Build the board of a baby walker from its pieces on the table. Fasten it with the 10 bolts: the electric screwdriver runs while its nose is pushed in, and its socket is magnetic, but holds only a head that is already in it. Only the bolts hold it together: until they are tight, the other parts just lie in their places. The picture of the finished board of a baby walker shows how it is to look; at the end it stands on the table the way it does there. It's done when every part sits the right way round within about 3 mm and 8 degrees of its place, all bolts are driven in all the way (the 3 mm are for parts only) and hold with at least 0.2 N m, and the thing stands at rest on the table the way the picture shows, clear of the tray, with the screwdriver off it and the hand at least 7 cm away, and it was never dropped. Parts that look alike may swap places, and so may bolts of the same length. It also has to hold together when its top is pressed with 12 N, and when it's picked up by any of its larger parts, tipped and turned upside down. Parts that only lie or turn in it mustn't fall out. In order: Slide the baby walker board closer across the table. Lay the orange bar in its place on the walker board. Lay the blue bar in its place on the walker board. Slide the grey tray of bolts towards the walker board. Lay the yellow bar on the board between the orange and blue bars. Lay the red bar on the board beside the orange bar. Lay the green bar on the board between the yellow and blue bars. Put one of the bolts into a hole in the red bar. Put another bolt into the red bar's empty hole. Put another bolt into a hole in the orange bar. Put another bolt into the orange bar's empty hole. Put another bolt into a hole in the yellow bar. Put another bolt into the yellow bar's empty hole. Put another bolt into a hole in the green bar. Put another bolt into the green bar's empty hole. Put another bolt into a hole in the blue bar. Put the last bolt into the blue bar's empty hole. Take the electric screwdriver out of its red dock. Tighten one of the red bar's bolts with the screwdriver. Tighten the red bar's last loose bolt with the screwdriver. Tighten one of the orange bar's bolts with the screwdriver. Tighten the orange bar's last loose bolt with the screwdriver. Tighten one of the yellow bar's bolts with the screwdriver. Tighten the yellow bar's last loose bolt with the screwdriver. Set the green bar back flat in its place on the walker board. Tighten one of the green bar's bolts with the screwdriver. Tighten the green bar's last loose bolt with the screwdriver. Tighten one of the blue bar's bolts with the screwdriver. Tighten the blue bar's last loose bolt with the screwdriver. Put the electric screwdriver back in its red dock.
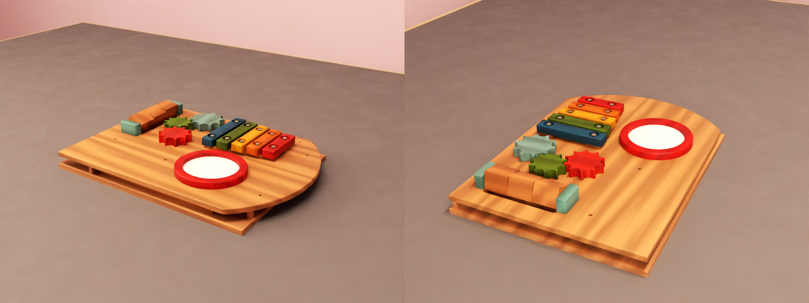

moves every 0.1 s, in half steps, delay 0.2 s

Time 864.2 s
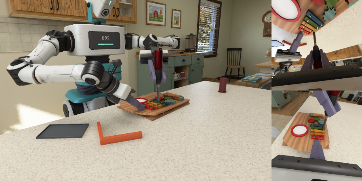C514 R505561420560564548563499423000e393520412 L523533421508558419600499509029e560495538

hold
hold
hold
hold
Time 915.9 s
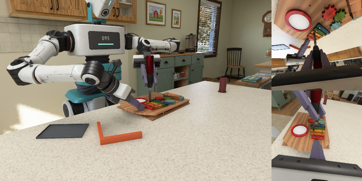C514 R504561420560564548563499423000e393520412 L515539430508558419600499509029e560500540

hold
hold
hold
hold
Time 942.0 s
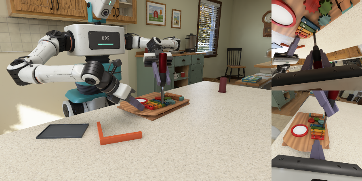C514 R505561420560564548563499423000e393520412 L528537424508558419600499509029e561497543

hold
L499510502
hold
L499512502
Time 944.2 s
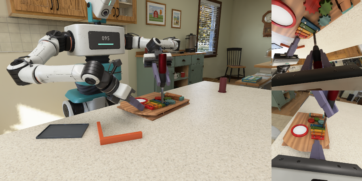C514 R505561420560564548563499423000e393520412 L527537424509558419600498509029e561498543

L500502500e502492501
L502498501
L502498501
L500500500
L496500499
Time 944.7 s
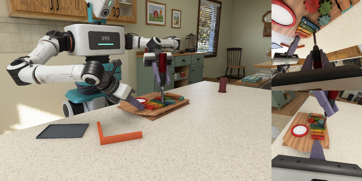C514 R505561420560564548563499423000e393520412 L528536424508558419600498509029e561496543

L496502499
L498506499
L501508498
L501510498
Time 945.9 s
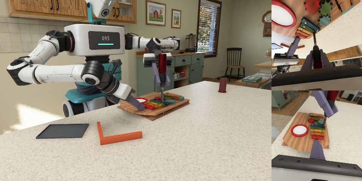C514 R505561420560564548563499423000e393520412 L527537424509558419600498509029e561497543

L501510498
hold
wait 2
L501510498
hold
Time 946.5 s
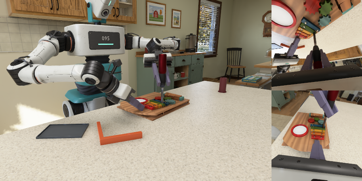C514 R505561420560564548563499423000e393520412 L528538424509558419600498509029e561497543

hold
L500510497
hold
hold
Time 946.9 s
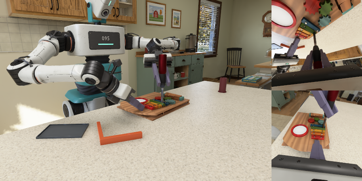C514 R505561420560564548563499423000e393520412 L528538424508558419600498509029e561497543

hold
hold
hold
hold
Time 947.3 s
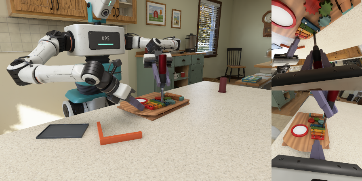C514 R505561420560564548563499423000e393520412 L527538424509558419600498509029e561497543

hold
hold
hold
hold
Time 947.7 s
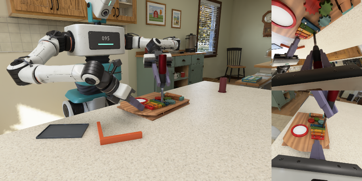C514 R505561420560564548563499423000e393520412 L527538424509558419600498509029e561497543

hold
hold
hold
hold
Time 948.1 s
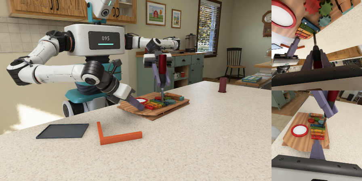C514 R505561420560564548563499423000e393520412 L527538424509558419600498509029e561497543

hold
hold
hold
hold
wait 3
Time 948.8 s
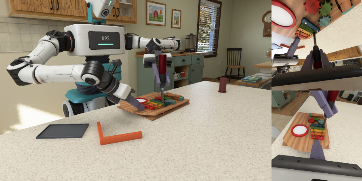C514 R505561420560564548563499423000e393520412 L527538424509558419600498509029e561497543

hold
hold
hold
hold
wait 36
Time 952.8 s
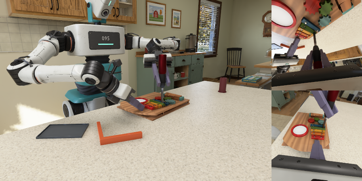C514 R505561420560564548563499423000e393520412 L527538424509558419600498509029e561497543

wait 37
L500504500
L500496500
L500486503
L496478507
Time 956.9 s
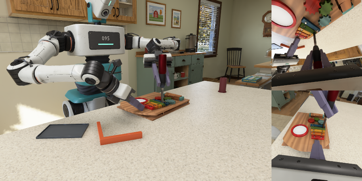C514 R505561420560564548563499423000e393520412 L527537424509558419600498509029e561497543

L488474514
L476486524
L468496530
L470500532
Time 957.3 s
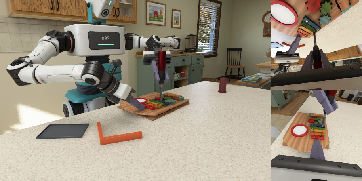C514 R505561420560564548563499423000e393520412 L524534427508558419600499509029e562495544

L475500526
L483498517
L489498509
hold
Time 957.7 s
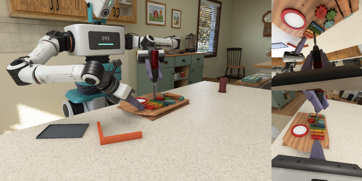C514 R505561420560564548563499423000e393520412 L519534433508558419600499509029e562496545

hold
hold
L500500500
hold
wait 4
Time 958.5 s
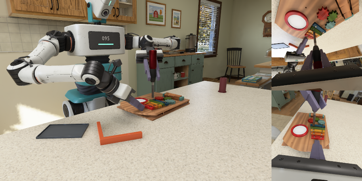C514 R505561420560564548563499423000e393520412 L518534433508558419600499509029e562496545

hold
hold
hold
hold
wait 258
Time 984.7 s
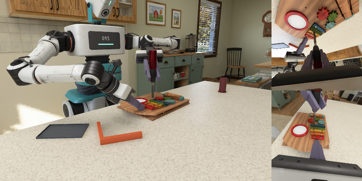C514 R505561420560564548563499423000e393520412 L518534433508558419600499509029e562496545

hold
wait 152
L500494500
L500484500
L508468507
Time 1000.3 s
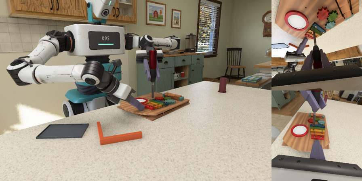C514 R505561420560564548563499423000e393520412 L518533433508558419600499509029e562496545

L522454517502496501500
L545460534502492501500
L564480551500490500500
R500500500 L575494560500488500500
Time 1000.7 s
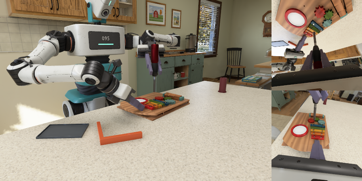C514 R505561420560564548563499423000e393520412 L525525439511559420599499513029e563491551

R498490499 L577496564503488500500
R499466502 L575496563503486500500
R497434503499500502500 L575494563500486500500e490492587
R506432511488498514522 L577496564500486500500
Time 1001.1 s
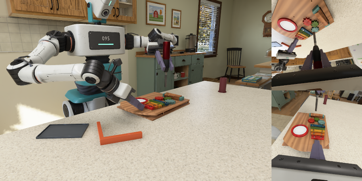C514 R504557420559565548563499423000e393519411 L542524453519559422597499523029e563491570

R526454522471498533500 L578500566500486500500
R537480530459500549540 L581502565500486500500
R539494529454500555534 L581496565500488500500
R536500529450500557536 L576494562500488500500
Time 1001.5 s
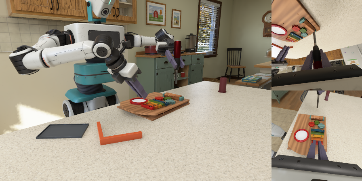C514 R509548424542584535564499423033e407505408 L557524465526559424595499531029e559490590

R534498527450500557500 L570498556498488499500
R531494525453500554523 L559500549498488499500
R530492524455500551500 L545498540500490500500
R527498521462500544509 L530498529501494498500
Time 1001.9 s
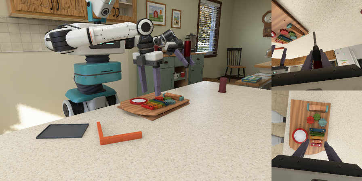C514 R517547431497600497565500424089e441489421 L574524479533559426591499540029e552490603

R521514518472500532500 L520498520500496500500
R512526513483498520500 L511498509
R505526507492498509500 L505498504
R500518503
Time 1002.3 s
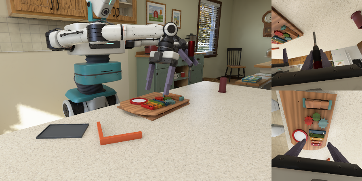C514 R521550434475594479565500424098e462486444 L578524483535559427590499543029e550489607

R500510500
hold
hold
hold
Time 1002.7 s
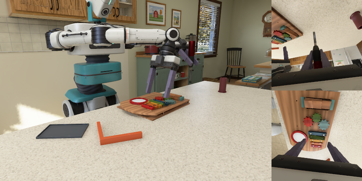C514 R521552434475594478565500424098e463487445 L578524483535559427590499543029e550489607

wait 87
R499500502500500500503
R499508502
R500516500500500500496
R502522501
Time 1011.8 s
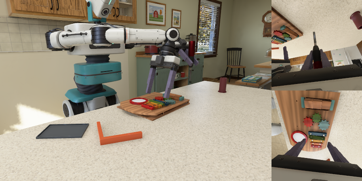C514 R521553434475594478565500424098e463488445 L578524483535559427590499543029e550489607

R502524501
R500522500
R500518500
R499512502
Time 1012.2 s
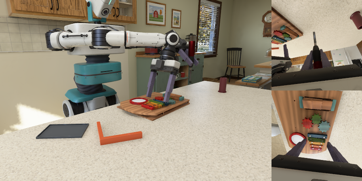C514 R521557434475594478565500424094e463490445 L578524483535559427590499543029e550489607

R499508502
R498506499
hold
R500500500
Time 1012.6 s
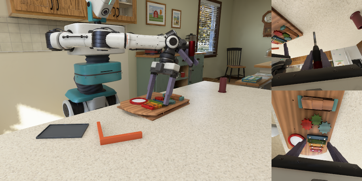C514 R521560435475594478565500424094e463492445 L578524483535559427590499543029e550489607

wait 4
R500500500498500499495
hold
R500498500500500500495
hold
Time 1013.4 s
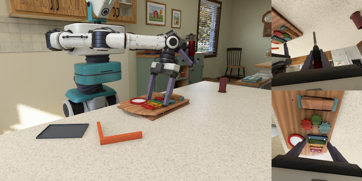C514 R521560435476594478565499424094e463492445 L578524483535559427590499543029e550489607

hold
R498500499500500500495
hold
R500500500500500500495
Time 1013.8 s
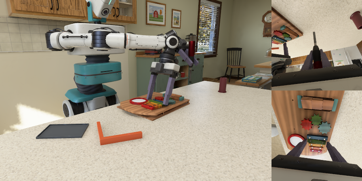C514 R521560435475594478565499424089e463491445 L578524483535559427590499543029e550489607

hold
R499500502500500500495
hold
R500500500500500500495
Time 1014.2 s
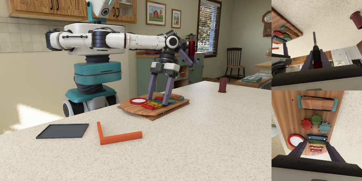C514 R521560435475594478565499424083e463491445 L578524483535559427590499543029e550489607

hold
R500500500500500500495
hold
hold
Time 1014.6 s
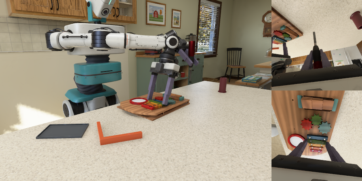C514 R521560435475594478565499424082e463491445 L578524483535559427590499543029e550489607

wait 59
R498494499
R498488499
R498486499503500497500
R500490500505500494500
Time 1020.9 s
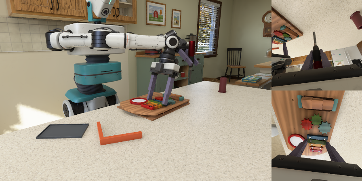C514 R521558434476594478565499424082e462491444 L578524483535559427590499543029e550489607

R500496500515498486500
R500502500521496479500
R498504499525496474500
R500504500527496476500
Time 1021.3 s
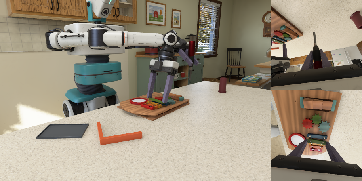C514 R521557434483597485566500425082e456490435 L578524483535559427590499543029e550489607

R502502501527496476500
R502502504524496476500
R502500501518496479500
R500500500512498486500
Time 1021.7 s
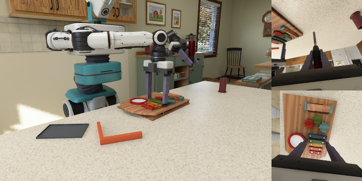C514 R521558435505600505569500427082e443494422 L578524483535559427590499543029e550489607

R500500500507500492500
hold
R500500500
hold
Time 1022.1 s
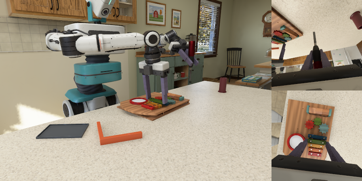C514 R522558434512599511569500428082e439497419 L578524483535559427590499543029e550489607

hold
hold
hold
hold
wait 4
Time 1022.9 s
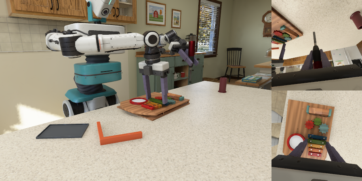C514 R522558434512599511569500428082e439497419 L578524483535559427590499543029e550489607

hold
hold
hold
hold
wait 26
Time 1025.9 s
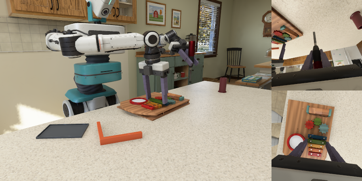C514 R522558434512599511569500428082e439497419 L578524483535559427590499543029e550489607

hold
hold
hold
hold
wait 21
